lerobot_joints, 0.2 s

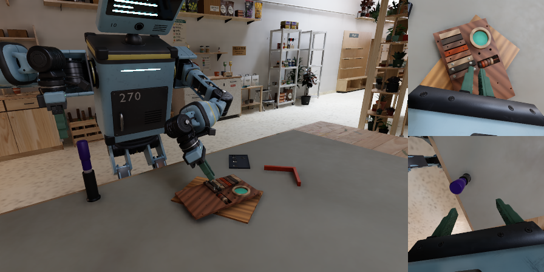R joints 118 77 -87 134 -81 96 -29, 338 -331 282, 0 0 -100, 100 -7 0, 85. L joints 85 7 -83 77 39 -103 120, 547 70 89, 29 40 -87, 80 -60 0, 12. Torso joints 458. Base. Camera 1143 -336 472, -80 51 -31, 55 83 -3
{"right_j1.pos": 117.9, "right_j2.pos": 77.2, "right_j3.pos": -87.0, "right_j4.pos": 133.8, "right_j5.pos": -81.3, "right_j6.pos": 96.4, "right_j7.pos": -28.7, "right_grip.pos": 77, "left_j1.pos": 84.7, "left_j2.pos": 7.0, "left_j3.pos": -83.1, "left_j4.pos": 76.7, "left_j5.pos": 39.2, "left_j6.pos": -102.8, "left_j7.pos": 119.6, "left_grip.pos": 11, "t1.pos": 457.9, "forward.pos": 0.0, "left.pos": 0.0, "turn_left.pos": 0.0}

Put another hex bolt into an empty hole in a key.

{"right_j1.pos": 117.8, "right_j2.pos": 77.8, "right_j3.pos": -87.1, "right_j4.pos": 133.6, "right_j5.pos": -81.4, "right_j6.pos": 96.3, "right_j7.pos": -29.5, "right_grip.pos": 77, "left_j1.pos": 84.8, "left_j2.pos": 6.6, "left_j3.pos": -83.1, "left_j4.pos": 76.2, "left_j5.pos": 39.2, "left_j6.pos": -102.8, "left_j7.pos": 119.6, "left_grip.pos": 11, "t1.pos": 457.9, "forward.pos": 0.0, "left.pos": -8.1, "turn_left.pos": 0.0}
